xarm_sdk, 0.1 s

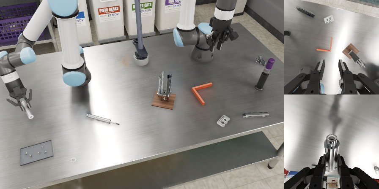R 279 -714 67, 47 17 -87, -35 94 -1, 23. L 468 226 391, 0 1 -100, 19 -98 -1, 35. Camera 1279 -348 1043, -67 19 -72, 27 96 -1
right.set_servo_cartesian([278.9, -714.0, 66.9, -179.4, 29.9, -159.1])
right.set_gripper_position(230)
left.set_servo_cartesian([468.2, 226.5, 390.8, -179.4, -0.2, 11.1])
left.set_gripper_position(346)

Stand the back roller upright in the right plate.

right.set_servo_cartesian([286.7, -697.0, 104.7, -178.0, 29.8, -153.0])
right.set_gripper_position(3)
left.set_servo_cartesian([449.7, 183.4, 399.9, -179.9, 0.1, 20.8])
left.set_gripper_position(218)
